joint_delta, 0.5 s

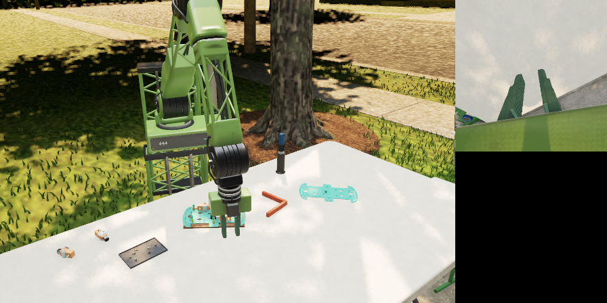R joints -6 46 108 1 26 7, 826 79 977, 0 0 -100, 2 100 0, 27. Torso joints 786. Base. Camera 1693 -111 1641, -89 19 -41, 22 97 -2

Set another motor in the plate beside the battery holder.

R500500500499500501500 B452622375
